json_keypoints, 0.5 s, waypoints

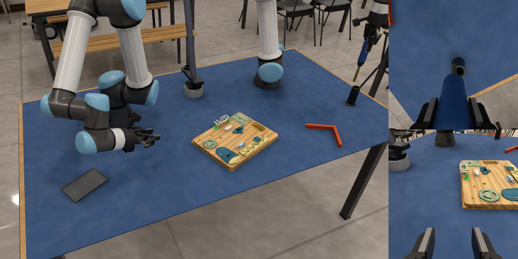R 402 -349 133, -32 86 -39, 94 34 0, 40. L 403 670 324, 1 -1 -100, -88 48 -1, 32. Camera 1337 -578 925, -71 31 -63, 40 92 1
{"right": {"points": [439.9, -452.3, 180.7, 373.7, -359.0, 133.5, 430.1, -338.5, 133.3]}, "left": {"points": [402.0, 671.3, 443.6, 379.8, 682.5, 323.3, 425.7, 657.2, 323.9]}}

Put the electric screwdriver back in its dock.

{"right": {"points": [440.1, -451.8, 180.8, 373.9, -358.6, 133.6, 430.3, -338.0, 133.3]}, "left": {"points": [401.8, 699.4, 350.8, 393.3, 704.3, 230.8, 410.6, 694.3, 230.8]}}
